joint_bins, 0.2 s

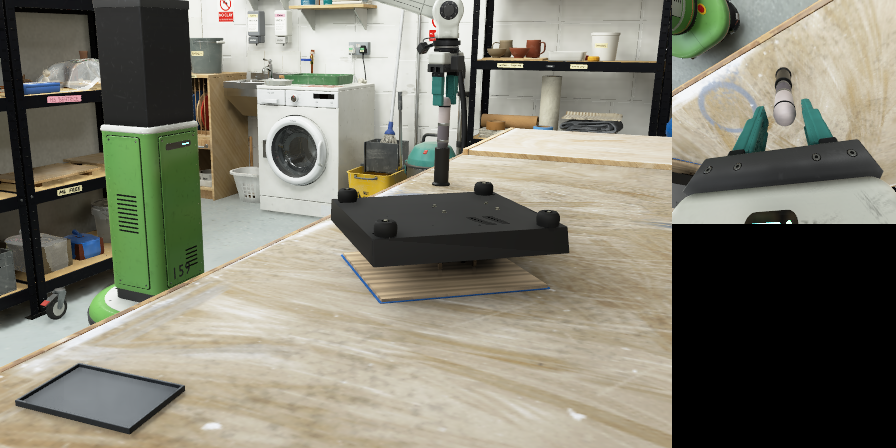R joints -114 83 107 90 -83 -73 38, 512 445 224, 0 0 -100, 26 96 0, 48. Torso joints 562. Base. Camera 1099 -1311 375, -44 86 -26, 89 46 0

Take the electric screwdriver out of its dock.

130 118 134 119 136 135 131 130 128 128 128 128
